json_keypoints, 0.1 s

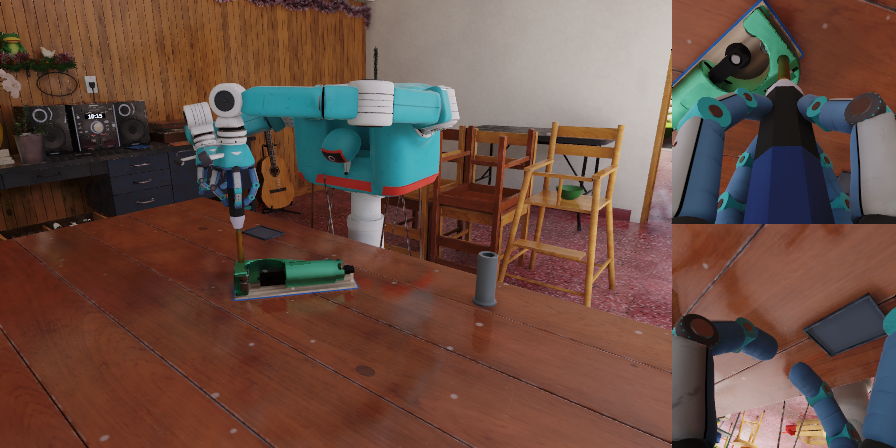R 412 -209 919, -1 29 -96, -100 -1 0, 16, tips 0 -15 111, 92 0 112, 0 15 111, -97 0 108. L 562 83 964, 1 -1 -100, 86 -51 2, 25, tips 0 21 122, 19 0 123, 0 -17 122, -19 0 123. Base. Camera 1146 902 1216, -71 -64 -30, -67 75 -2
{"right": {"points": [413.2, -243.5, 1033.8, 430.2, -208.4, 918.9, 394.2, -208.8, 919.0], "thumb": [0.0, -14.9, 110.9], "index": [92.1, 0.0, 112.1], "middle": [0.0, 14.5, 111.1], "ring": [-96.6, 0.0, 108.0]}, "left": {"points": [560.3, 84.5, 1084.0, 581.0, 71.8, 964.4, 542.7, 94.5, 963.6], "thumb": [0.0, 20.7, 122.1], "index": [19.2, 0.0, 122.6], "middle": [0.0, -17.2, 122.1], "ring": [-18.7, 0.0, 122.5]}, "base": [0.0, 0.0, 0.000]}

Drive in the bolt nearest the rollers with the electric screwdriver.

{"right": {"points": [413.7, -243.4, 1033.6, 430.7, -208.3, 918.7, 394.7, -208.8, 918.9], "thumb": [0.0, -14.1, 110.9], "index": [96.1, 0.0, 108.2], "middle": [0.0, 13.9, 111.0], "ring": [-96.6, 0.0, 108.1]}, "left": {"points": [559.9, 84.7, 1077.0, 574.2, 76.0, 957.2, 548.6, 91.2, 956.8], "thumb": [0.0, -5.4, 106.0], "index": [-17.7, 0.0, 94.6], "middle": [0.0, 17.7, 95.1], "ring": [18.4, 0.0, 94.5]}}
